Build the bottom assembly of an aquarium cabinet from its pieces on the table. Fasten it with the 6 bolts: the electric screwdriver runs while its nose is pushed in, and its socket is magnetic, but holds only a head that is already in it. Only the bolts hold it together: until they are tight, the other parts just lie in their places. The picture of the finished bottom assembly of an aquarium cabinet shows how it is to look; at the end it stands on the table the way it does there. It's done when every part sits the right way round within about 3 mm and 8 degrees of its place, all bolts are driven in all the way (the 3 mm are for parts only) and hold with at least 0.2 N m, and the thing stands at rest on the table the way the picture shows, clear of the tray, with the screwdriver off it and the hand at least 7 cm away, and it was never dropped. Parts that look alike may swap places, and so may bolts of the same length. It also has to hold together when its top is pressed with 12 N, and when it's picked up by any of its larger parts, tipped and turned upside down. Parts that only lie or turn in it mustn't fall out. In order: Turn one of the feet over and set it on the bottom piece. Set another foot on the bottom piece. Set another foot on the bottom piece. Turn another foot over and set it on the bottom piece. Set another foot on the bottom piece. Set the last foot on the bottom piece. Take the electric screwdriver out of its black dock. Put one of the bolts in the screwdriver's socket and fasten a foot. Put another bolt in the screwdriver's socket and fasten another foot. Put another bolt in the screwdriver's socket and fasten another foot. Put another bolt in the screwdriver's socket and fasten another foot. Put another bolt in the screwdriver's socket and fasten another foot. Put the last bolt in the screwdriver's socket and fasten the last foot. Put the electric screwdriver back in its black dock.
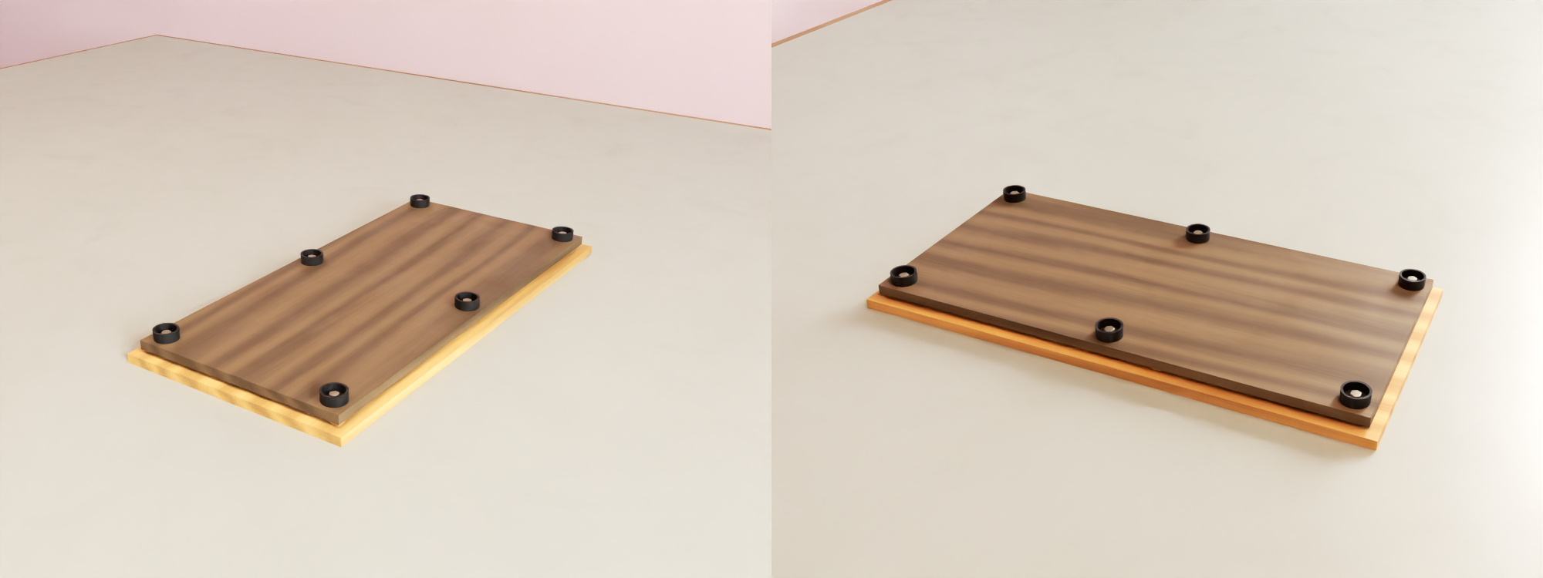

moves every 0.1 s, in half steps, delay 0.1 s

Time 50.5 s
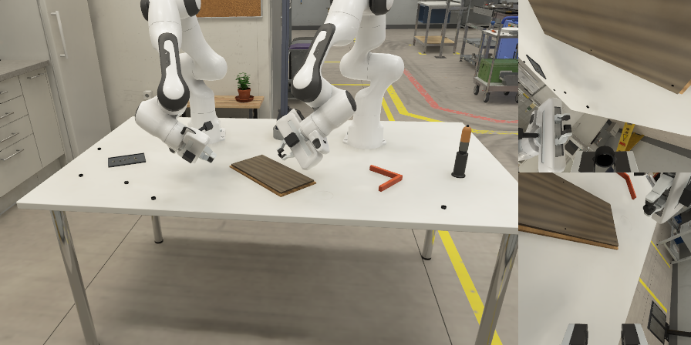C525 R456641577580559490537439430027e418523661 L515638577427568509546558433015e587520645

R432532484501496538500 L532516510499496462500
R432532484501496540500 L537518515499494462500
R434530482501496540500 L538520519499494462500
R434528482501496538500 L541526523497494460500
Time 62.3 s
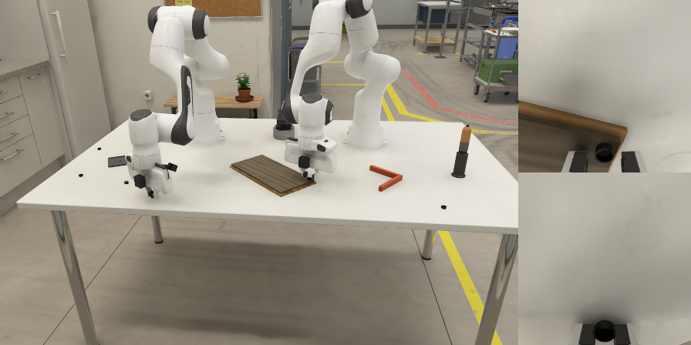C525 R406668565500600500576500436015e427536645 L540664589499600499580500441027e572524652

R570448528500472502500 L575458466502482500500
R588468535502466502500 L590478457502478500500
R596484537502464500500 L599496455502476500500
R596488535500462500500 L599496455500476500500
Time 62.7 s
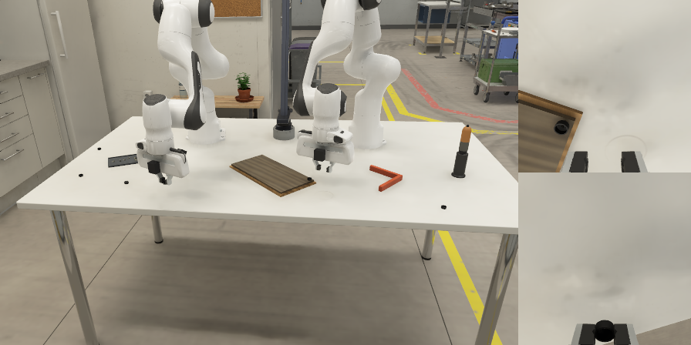C525 R419658570500600500587500451015e431527653 L554656582500600500587500450027e580519653

R596490537500462500500 L599496455500476500500
R596494537502462500500 L599496455500476500500
R596496537502464498500 L599498455500476498500
R596498537502464500500 L599500453500476498500
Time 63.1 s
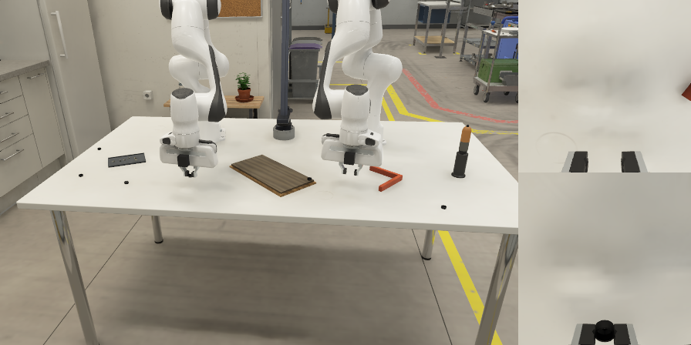C525 R439656578499600500597500477015e437522659 L576655573499600500594501466027e586519648

R594500537500462500500 L597500451500476500500e511512472
R594502535500462500500 L599502453500476500500
R594508537500462498500 L597502453498476498500
R596512537502462498500 L599506453498476498500
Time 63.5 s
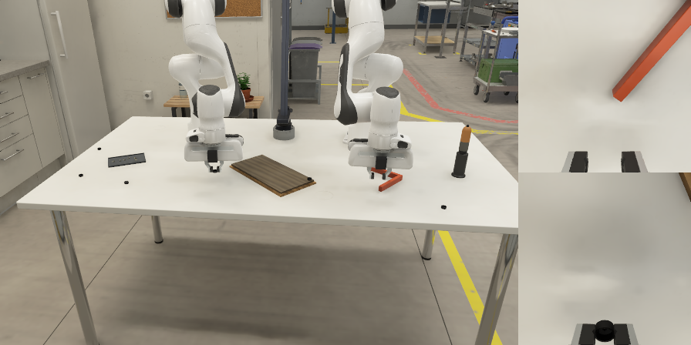C525 R459656586499600500600501505015e442521662 L597655563500600500599500483027e589521642

R594516537500464500500 L595508454500476500500
R594518537500464500500 L597512453500476500500
R586520535500466500500 L597514451500478500500
R575518531500470500500 L597518451500478498500
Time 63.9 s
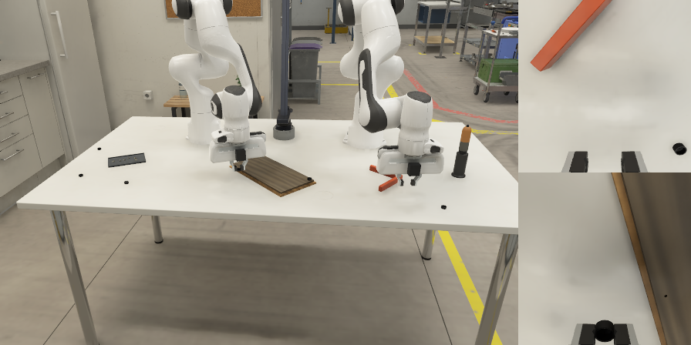C525 R480659594500600500595500532015e448522662 L617657553500600500600500501027e594526634

R555514522500478500500 L590518457498478498500
R539508513500486498500 L577518465498480500500
R519504505500492498500 L558512475498486500500
L537508483500492500500e505520483
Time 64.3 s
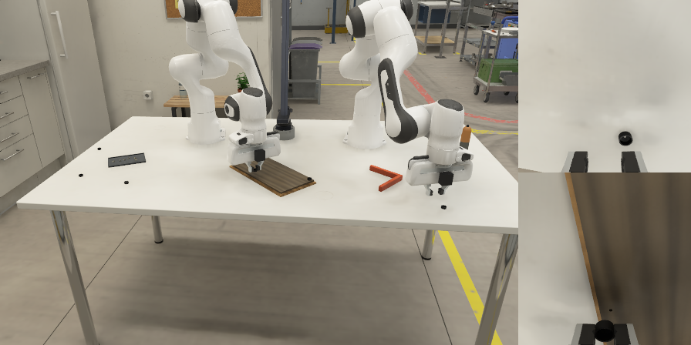C525 R492662599499600500588501548015e452524661 L636661544500600500599500517027e599534624

L517502491
L506502497500498498500
hold
L498500500
